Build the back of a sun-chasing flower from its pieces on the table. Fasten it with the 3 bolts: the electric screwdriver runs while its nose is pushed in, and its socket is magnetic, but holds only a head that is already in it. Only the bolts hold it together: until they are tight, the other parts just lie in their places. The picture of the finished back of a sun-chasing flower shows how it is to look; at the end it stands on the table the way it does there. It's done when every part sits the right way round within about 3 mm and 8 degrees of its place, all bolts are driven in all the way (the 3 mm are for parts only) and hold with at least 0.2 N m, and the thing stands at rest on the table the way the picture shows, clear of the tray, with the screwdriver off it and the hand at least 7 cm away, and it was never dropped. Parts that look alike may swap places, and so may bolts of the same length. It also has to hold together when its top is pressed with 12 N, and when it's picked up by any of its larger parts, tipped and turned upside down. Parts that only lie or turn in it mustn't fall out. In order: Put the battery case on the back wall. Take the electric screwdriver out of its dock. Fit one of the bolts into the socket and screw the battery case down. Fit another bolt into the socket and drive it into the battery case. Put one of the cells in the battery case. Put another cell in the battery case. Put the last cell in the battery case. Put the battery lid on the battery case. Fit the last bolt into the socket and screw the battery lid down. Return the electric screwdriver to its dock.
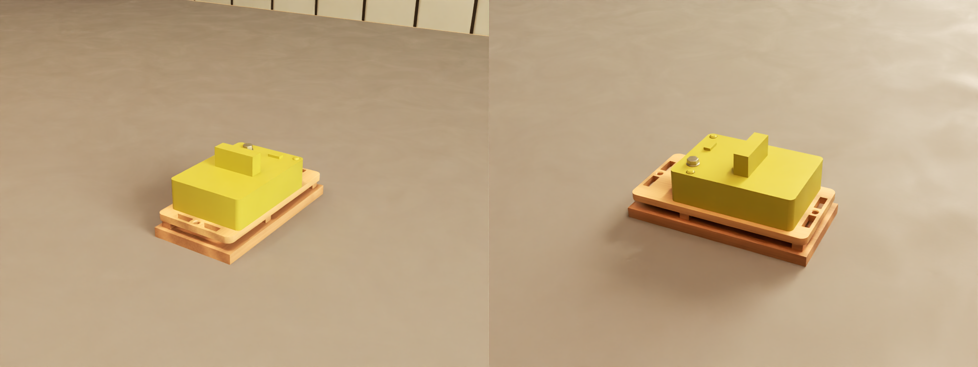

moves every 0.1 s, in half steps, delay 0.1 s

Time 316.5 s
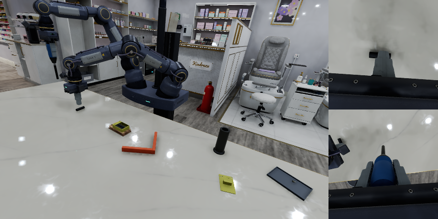C525 R339539486500600500417500556037e396479540 L380600460500600501544500590000e454516470

hold
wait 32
L506504494
L507510485
L509516484
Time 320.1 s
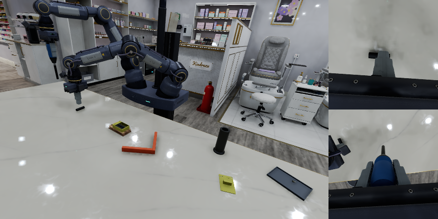C525 R339539486500600500417500556037e396479540 L380600460500600501544500590000e454516471

L507516491499502503500
L506514498
L504510499
L506506498
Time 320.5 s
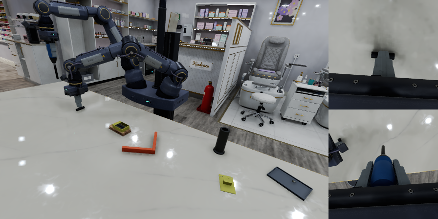C525 R339539485500600500417500556037e396479540 L381603457499600500544500590000e455517469

L513502495
L516502492
L518502491
L518502491
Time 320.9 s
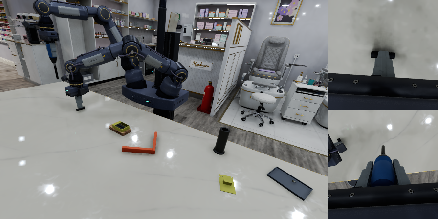C525 R339539486500600500417500556037e396479540 L383603456499600500544500590000e456516468

L520502491
L518502491
L519502493
L511502496
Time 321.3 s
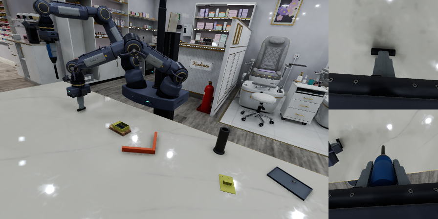C525 R339539486500600500417500556037e396479539 L386603455499600500544500590000e458513466

hold
L504500499
L504496499
L504492499
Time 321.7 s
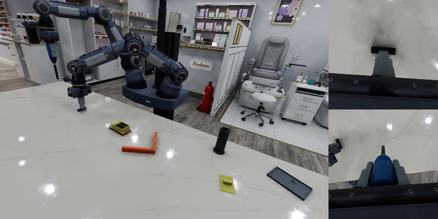C525 R339539486500600500417500556037e396479539 L387603454499600500544500590000e459513466

L501486502
L495484510
L485484518
L482486521
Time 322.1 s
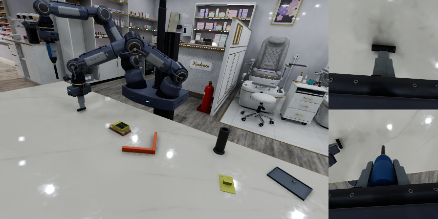C525 R339539485500600500417500556037e396479540 L387602455499600500544500590000e459512466

L482488521
L490492514
hold
hold
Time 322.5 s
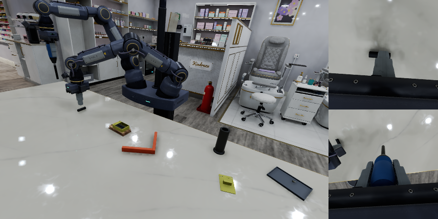C525 R339539486500600500417500556037e396479540 L383600458499600500545500590000e457513469

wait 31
L505498496
L514504486
L521510480
L521516482
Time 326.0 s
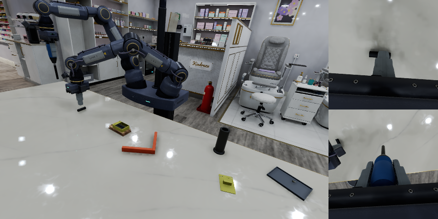C525 R339539486500600500417500556037e396479540 L384600457499600500544500590000e457513469

L515516488
L509514495
L502510499
L493504505
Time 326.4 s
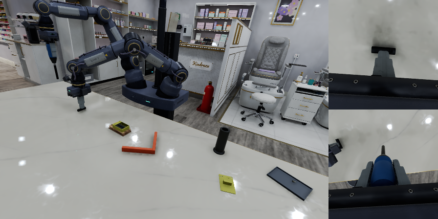C525 R339539485500600500417500556037e396479540 L387603454499600500544500590000e458513466

L488502508
L486502509
L486502509
L486502509
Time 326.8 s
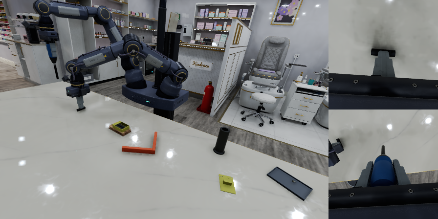C525 R339539486500600500417500556037e396479540 L384603456499600500544500590000e457515467

L486502509
hold
hold
L502498499
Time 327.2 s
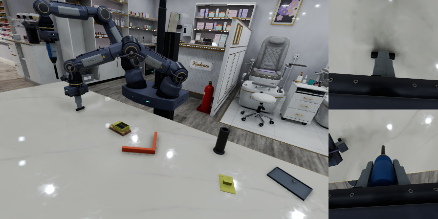C525 R339539486500600500417500556037e396479540 L382603457499600500544500590000e455517469

L502494499
L502490499500500500500
L501484504
L499484509
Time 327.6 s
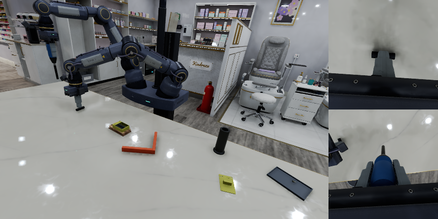C525 R339539485500600500417500556037e396479540 L382603457499600500544500590000e455517469

L496484514
L495486515
L496486512
hold
